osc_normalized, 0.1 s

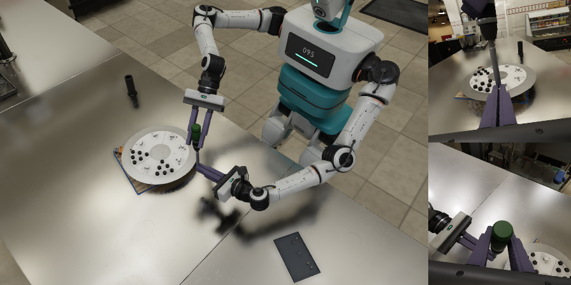R 648 -22 261, 60 37 -71, 52 -86 -1, 30. L 631 -18 110, 17 -96 -23, -98 -18 0, 2. Base. Camera 1029 515 1025, -43 -49 -76, -77 64 1

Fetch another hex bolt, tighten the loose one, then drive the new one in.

[0.000, 0.000, 0.000, 0.000, 0.000, 0.000, 0.99, 0.000, 0.000, 0.000, 0.000, 0.000, 0.000, 1.00, 0.000, 0.000, 0.000]
